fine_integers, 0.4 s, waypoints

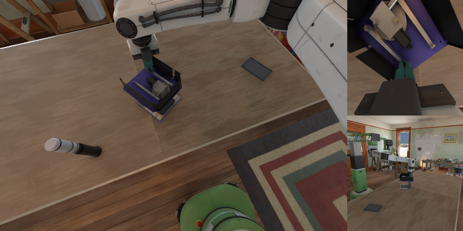R 888 142 159, 0 0 -100, -1 100 0, 6. Base. Head -20 68. Camera 495 176 572, 34 -13 -93, -34 -94 0
88821,14227,15908,80,-31368,-24,614,0,0,0,-3503,11949

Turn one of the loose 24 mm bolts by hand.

88816,14224,15814,-7788,-30470,-25,542,-4,3,-2,-3524,11944
